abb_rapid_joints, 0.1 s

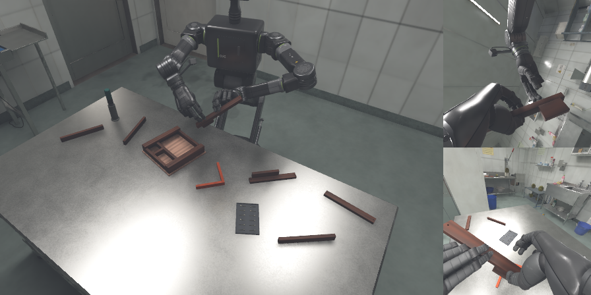R joints 83 2 -37 49 67 -78 14, 630 41 329, -25 45 -86, 87 50 1, 43, tips 15 18 125, 24 76 125, 6 76 125, -10 40 66, -22 39 60. L joints 92 40 -111 115 -38 -78 87, 582 104 326, 97 15 -20, -24 44 -86, 8, tips 15 -35 124, 24 -58 125, 6 -59 125, -10 -43 56, -22 -42 51. Torso joints 279. Base. Camera 1539 444 1059, -69 -24 -68, -33 94 1
T_ROB_R: MoveAbsJ [83.1,1.6,-37.2,49.0,67.1,-78.4,14.2], vmax, fine, tool0;
T_ROB_R: g_MoveTo 43.3;
T_ROB_R: Set_thumb [14.9,17.7,124.7];
T_ROB_R: Set_index [23.8,76.1,125.4];
T_ROB_R: Set_middle [6.1,75.9,125.3];
T_ROB_R: Set_ring [-9.9,39.7,65.8];
T_ROB_R: Set_little [-21.6,39.1,59.5];
T_ROB_L: MoveAbsJ [91.8,39.8,-111.4,115.5,-38.2,-78.5,87.1], vmax, fine, tool0;
T_ROB_L: g_MoveTo 8.5;
T_ROB_L: Set_thumb [15.1,-35.3,124.2];
T_ROB_L: Set_index [23.8,-58.5,125.4];
T_ROB_L: Set_middle [6.1,-59.0,125.3];
T_ROB_L: Set_ring [-10.3,-43.2,56.1];
T_ROB_L: Set_little [-22.0,-41.7,51.1];
Set_torso [279.1];
Set_base [0.0,0.0,0.0];

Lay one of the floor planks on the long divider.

T_ROB_R: MoveAbsJ [83.2,1.3,-37.5,49.2,66.9,-78.4,14.5], vmax, fine, tool0;
T_ROB_R: g_MoveTo 43.4;
T_ROB_R: Set_thumb [15.0,17.6,124.7];
T_ROB_R: Set_index [23.9,76.3,125.4];
T_ROB_R: Set_middle [6.1,76.1,125.3];
T_ROB_R: Set_ring [-9.9,39.8,65.3];
T_ROB_R: Set_little [-21.1,39.2,59.2];
T_ROB_L: MoveAbsJ [91.8,40.4,-111.5,115.7,-38.5,-78.3,87.4], vmax, fine, tool0;
T_ROB_L: g_MoveTo 0.0;
T_ROB_L: Set_thumb [17.3,-52.4,118.1];
T_ROB_L: Set_index [22.1,-48.9,121.6];
T_ROB_L: Set_middle [5.6,-50.3,121.4];
T_ROB_L: Set_ring [-10.4,-43.4,55.9];
T_ROB_L: Set_little [-21.3,-40.9,51.4];
Set_base [13.9,40.0,5.2];
